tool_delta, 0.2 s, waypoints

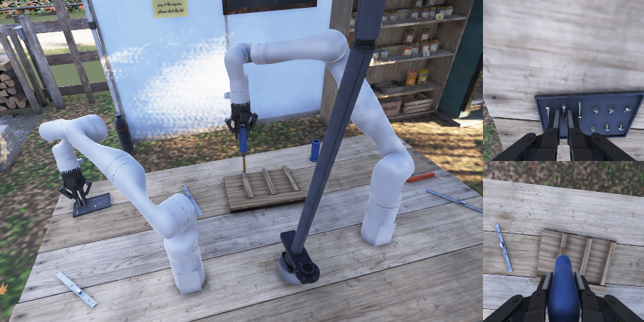R -25 583 1058, 1 100 0, 94 -1 34, 32. L -720 806 946, 9 97 -24, 94 0 35, 9. Camera 1596, -3 56 83, 100 5 0

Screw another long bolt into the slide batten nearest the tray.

R501500502500500500490 L500500501500500500495
